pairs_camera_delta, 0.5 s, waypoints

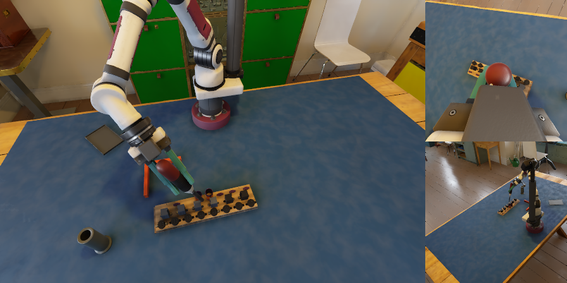R -71 101 464, 54 78 32, -81 58 -7, 31. Camera 614, -3 -64 -77

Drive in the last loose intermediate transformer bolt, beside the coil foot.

position x=+4 y=+5 z=+5 rotation rx=-3.8 ry=-13.5 rz=+10.9 grip=-30
